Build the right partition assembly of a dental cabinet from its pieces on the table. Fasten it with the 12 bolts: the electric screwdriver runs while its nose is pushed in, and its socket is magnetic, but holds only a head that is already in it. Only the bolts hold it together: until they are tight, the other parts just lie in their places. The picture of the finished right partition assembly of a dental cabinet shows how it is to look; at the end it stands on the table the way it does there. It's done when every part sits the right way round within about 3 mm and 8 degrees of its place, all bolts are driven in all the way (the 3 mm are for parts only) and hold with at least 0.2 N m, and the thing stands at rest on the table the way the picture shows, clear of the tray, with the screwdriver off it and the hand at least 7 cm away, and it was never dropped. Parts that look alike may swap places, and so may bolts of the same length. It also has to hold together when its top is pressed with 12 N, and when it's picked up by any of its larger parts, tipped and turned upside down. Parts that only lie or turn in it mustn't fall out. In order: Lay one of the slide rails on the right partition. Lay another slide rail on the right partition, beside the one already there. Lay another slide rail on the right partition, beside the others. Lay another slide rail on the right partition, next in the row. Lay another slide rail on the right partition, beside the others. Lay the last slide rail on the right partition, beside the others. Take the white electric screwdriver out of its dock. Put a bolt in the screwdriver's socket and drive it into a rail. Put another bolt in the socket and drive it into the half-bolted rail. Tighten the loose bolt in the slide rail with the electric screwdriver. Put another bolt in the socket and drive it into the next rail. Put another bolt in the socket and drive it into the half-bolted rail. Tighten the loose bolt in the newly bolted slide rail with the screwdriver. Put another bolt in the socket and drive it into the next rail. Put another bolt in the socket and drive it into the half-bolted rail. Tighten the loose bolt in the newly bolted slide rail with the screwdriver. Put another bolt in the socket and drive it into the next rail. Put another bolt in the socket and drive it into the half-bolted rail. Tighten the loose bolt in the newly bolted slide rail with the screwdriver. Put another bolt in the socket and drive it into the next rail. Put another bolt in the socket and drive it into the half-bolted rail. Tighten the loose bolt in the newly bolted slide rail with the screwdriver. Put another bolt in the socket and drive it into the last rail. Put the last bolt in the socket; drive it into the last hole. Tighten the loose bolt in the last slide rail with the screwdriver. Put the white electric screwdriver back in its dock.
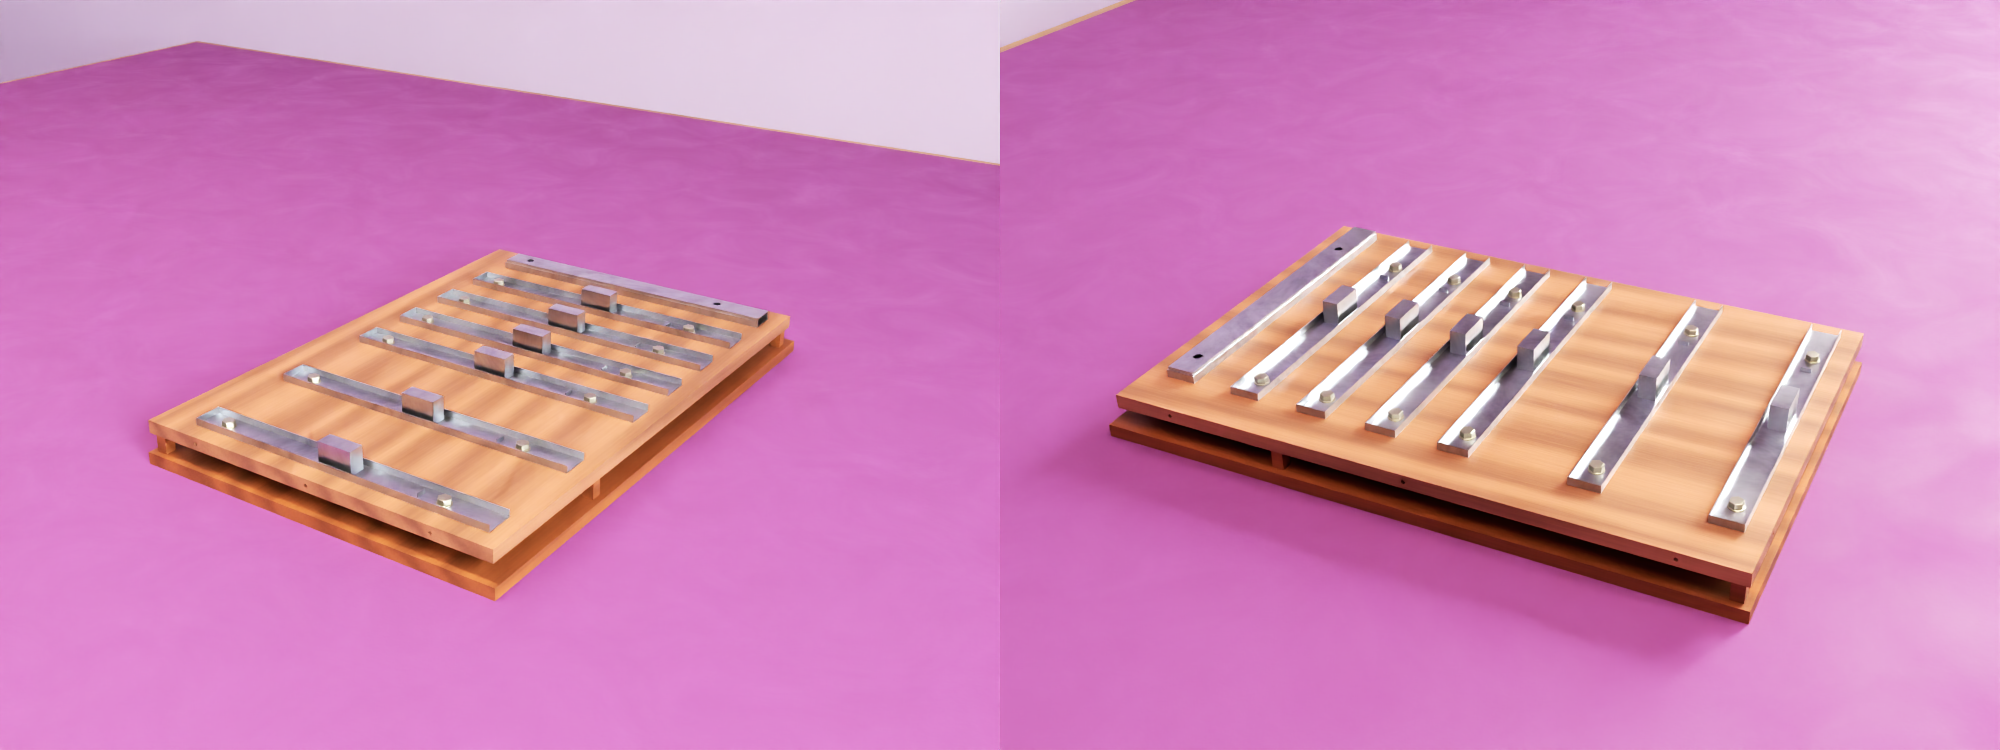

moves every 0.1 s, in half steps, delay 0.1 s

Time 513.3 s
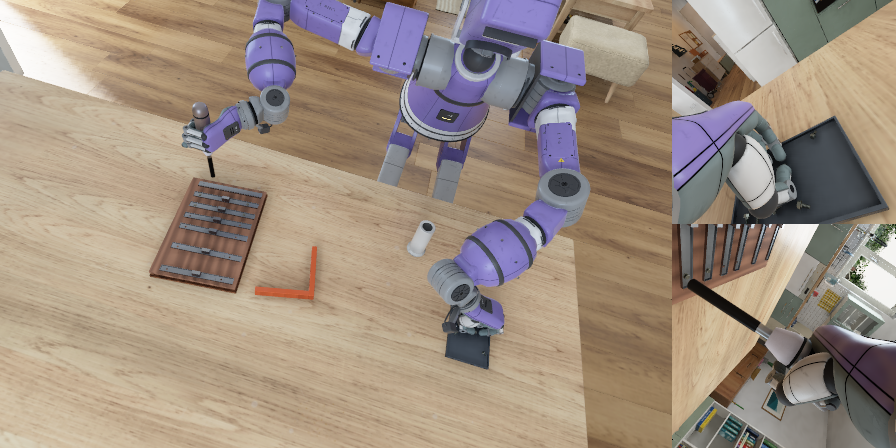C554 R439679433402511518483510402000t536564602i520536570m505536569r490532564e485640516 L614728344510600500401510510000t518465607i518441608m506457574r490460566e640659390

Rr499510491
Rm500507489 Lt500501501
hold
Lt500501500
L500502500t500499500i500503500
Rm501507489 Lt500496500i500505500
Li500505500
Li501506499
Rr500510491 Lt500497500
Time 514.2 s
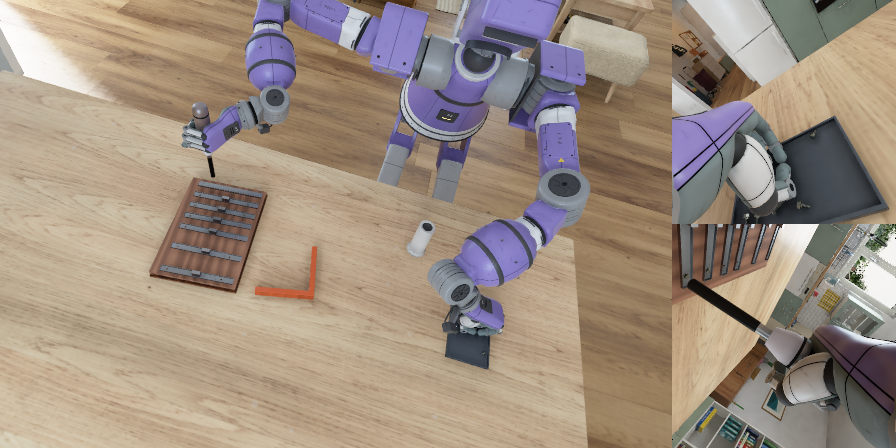C554 R439679433402511518483510402000t536564602i520536570m506536569r491532564e485640516 L614728344510600500401510510000t518461606i519445608m506457574r490460566e640659390

Ri501509486 L502498501t500497500
L502492501t500501500i500501500
L500486500t500499498i500503498r500500499
L498484499t501497497i501505497m500500497r500500497
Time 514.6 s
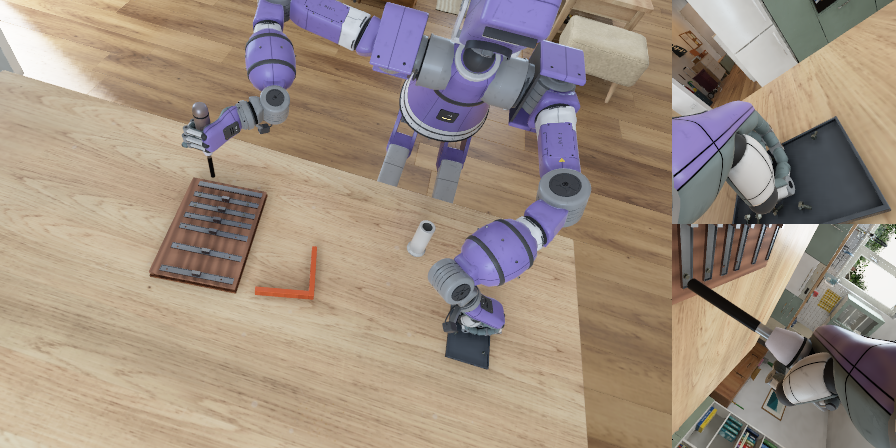C554 R439679433402511518483510402000t536564602i520536570m506536569r491532564e485640516 L614727344510600500401510510000t517460607i519447608m506457574r490460566e640658389

Rm500507488r499510491 L500490500
L500496500m500500497r500500497
Lm500500497r500500497
Lm500500497
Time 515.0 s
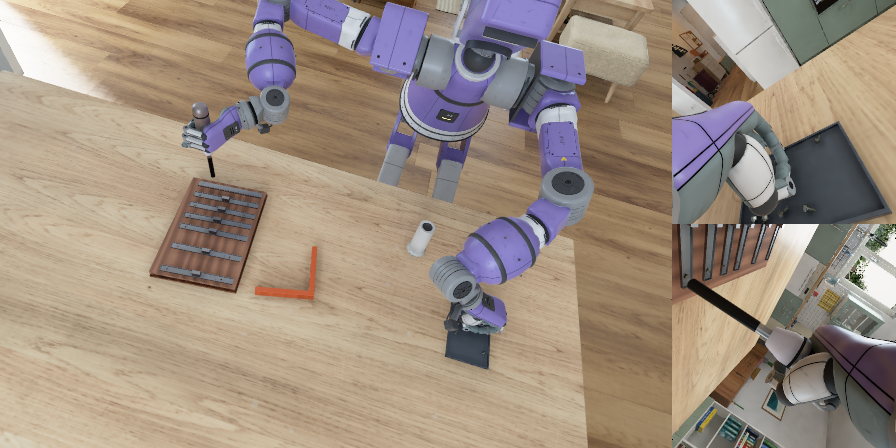C554 R439679433402511518483510402000t536564602i520536570m506536569r491532564e485640516 L614725344510600500401510510000t518461606i519448608m506457570r490460563e640657389

Lm500500497r500500497
Lm500500497r500499497
Lm501500497
Lm501500497r500499497
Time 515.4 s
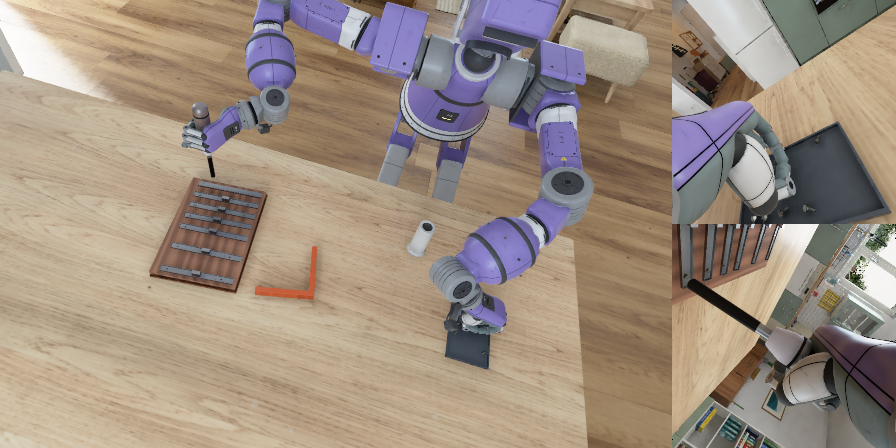C554 R439679433402511518483510402000t536564602i520536570m506536569r491532564e485640516 L614725344510600500401510510000t518461606i519448608m506457567r490459559e640657389

hold
Rm499507489 Lm500499498r500499498
hold
Lr500499499
Lm500499499r500499499
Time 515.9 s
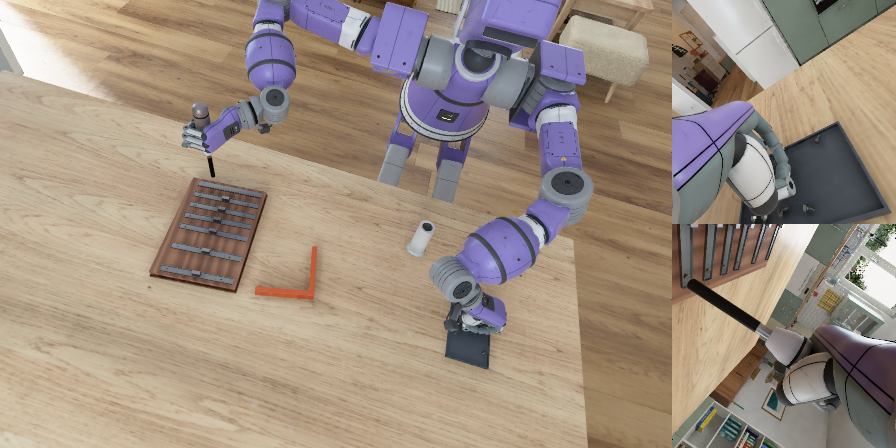C554 R439679433402511518483510402000t536564602i520536570m505536569r491532564e485640516 L614726344510600500401510510000t518461606i519448608m507455563r490457556e640657389

hold
hold
Rm500507489r498510491
hold
hold
Rr499510491
Rm501507489
hold
Ri502509487
hold
hold
hold
Rr500510491
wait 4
Rm500507489r499510491
hold
hold
hold
R504500495499498496500 L502496501500502500500
R510502489498494493500i501509486m499507489 L502492501500504500500
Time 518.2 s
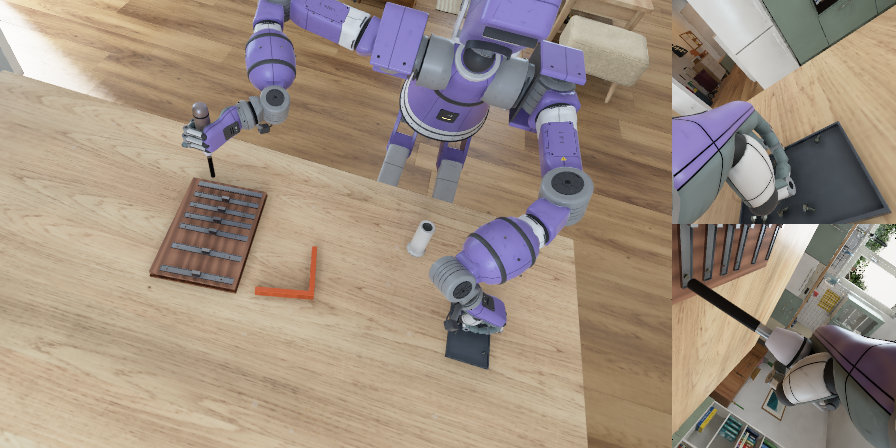C554 R439679432402512518483510402000t536564602i520536570m506536569r491532564e485640516 L614725344510600500401510510000t518461606i519448608m507455563r490457556e641657389

R523506474497488489500 L500490500499510502500
R535512459496482482500 L500488500499518502500
R547514442495476477500 L500488500501532503500
R555516430496472473500 L500492500501544503500
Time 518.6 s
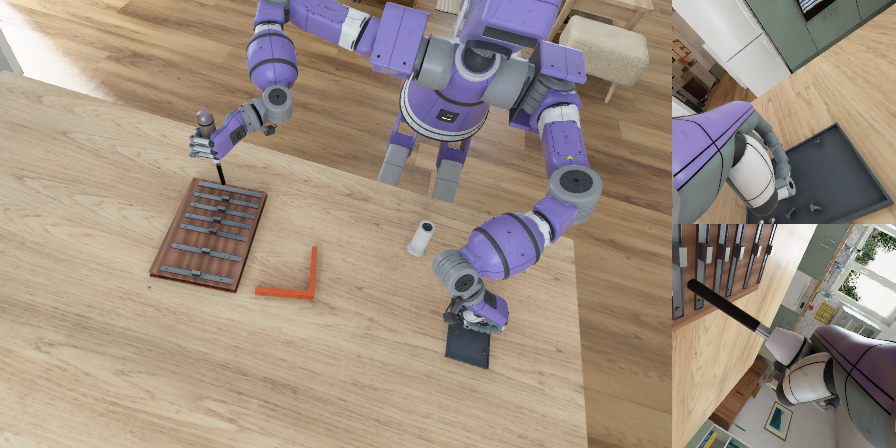C554 R446682424403523505497509400000t536564602i520536570m505536569r491532564e485642515 L614723344508600498403509524000t518461606i519448608m507455563r490457556e645654389

R559518425497470472500 L497496501501550503500
R558518420499470472500 L497498501501554504500e547474499
R555518423501472473500m500507489 L500498500501554504500
R557518424501474473500 L500498500501554503500
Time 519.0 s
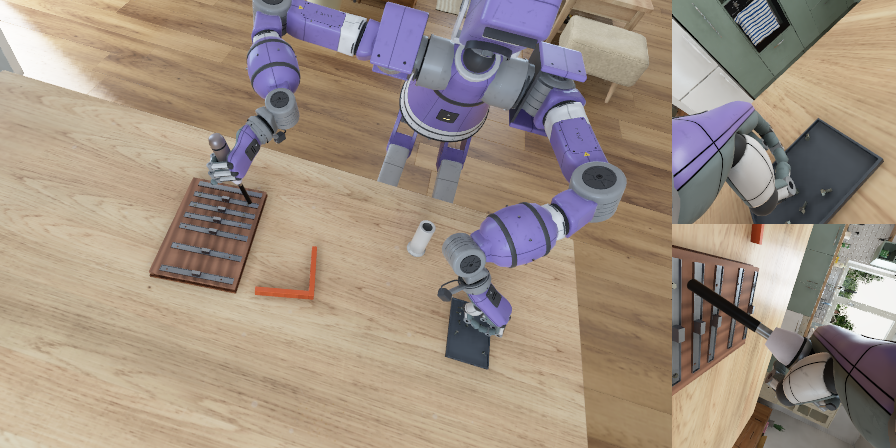C554 R460688404412544483522506403000t536564602i520536570m505536569r491532564e482649508 L613722344505600496423506564000t518461606i519448608m507455563r490457556e655649388

R558516426502474475500r498510491 L498498499502554501500
R557518430502474475500 L496500501502556501500e544482506
R559520429504474476500m501508489 L497500501501556503500
R559520429506476477500r499510491 L498500499499554502500
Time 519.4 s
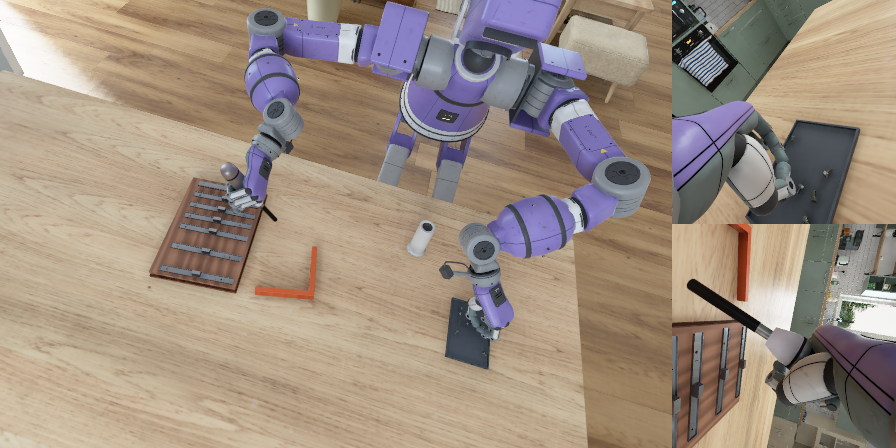C554 R471692390423556471538504407000t536564602i520536570m505536569r490532564e481659498 L612722344503600496451505587000t518461606i519448608m507455563r490457556e665646390

R560522427506476477500 L500502500500554500500
R560524427508476477500e507536433 L498500499500554500500e546490513
R561524430507476479500 L498498499500554500500
R564522428509476480500 L498500499500556500500
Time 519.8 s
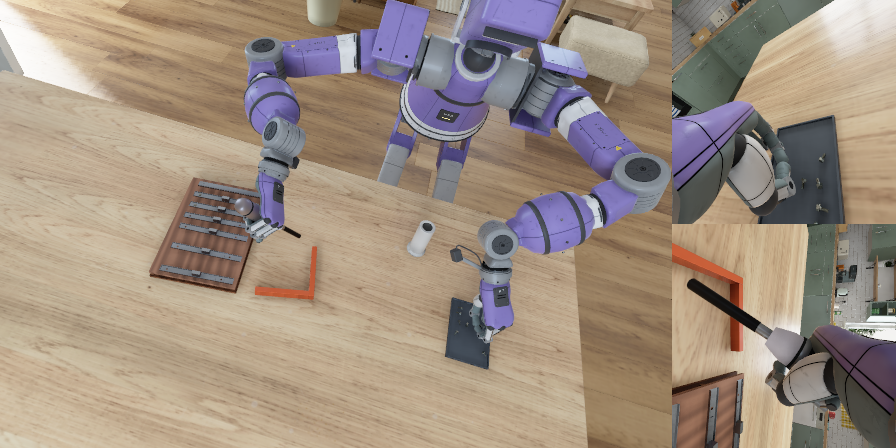C554 R486699372441571461556501417000t536564602i520536570m506536569r490532564e483668483 L612722344501600495494505600000t518461606i519448608m507455563r490457556e675644392

R564522433510478482500 L497502501503554499500e538492513
R564520433508478482500e523524423 L498498499503554497500
R566520435510478482500r500510491 L498498499504554493500
R567516436510480482500i502509487 L496496499505554491500e520498509
